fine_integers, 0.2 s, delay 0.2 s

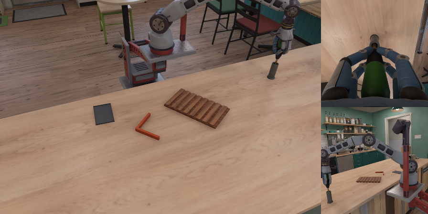R 774 550 182, 0 5 -100, -98 18 1, 7, tips 20 -10 145, 18 13 146, -18 12 145, -18 -12 145. Base. Camera 1755 -599 928, -70 28 -66, 38 93 0
77373,55028,18218,-19882,23872,621,720,2022,-1037,14478,1842,1283,14593,-1842,1232,14500,-1842,-1157,14549,0,0,0

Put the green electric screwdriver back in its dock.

77347,54969,15479,-19882,23860,623,0,1744,174,13874,1942,-916,13493,-1742,-759,13584,-1742,890,13506,1,1,0
